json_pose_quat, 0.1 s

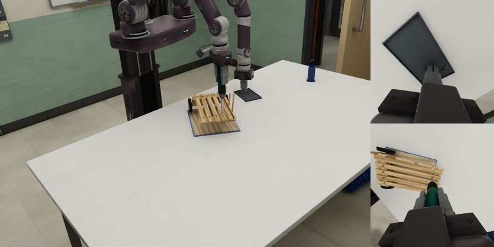R 506 -167 252, 1 2 -100, 92 -40 0, 31. L 376 263 15, 0 0 -100, -98 -20 0, 2. Base. Camera 1249 -1344 794, -56 68 -47, 80 60 -8
{"right": {"position": [0.506, -0.167, 0.252], "rotation": [0.007, -0.836, -0.549, -0.012], "gripper": 0.031}, "left": {"position": [0.376, 0.263, 0.015], "rotation": [0.001, -0.774, 0.634, 0.000], "gripper": 0.002}, "base": [0.000, 0.000, 0.000]}

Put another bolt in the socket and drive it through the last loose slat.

{"right": {"position": [0.505, -0.167, 0.271], "rotation": [0.007, -0.835, -0.549, -0.011], "gripper": 0.021}, "left": {"position": [0.375, 0.264, 0.015], "gripper": 0.004}}
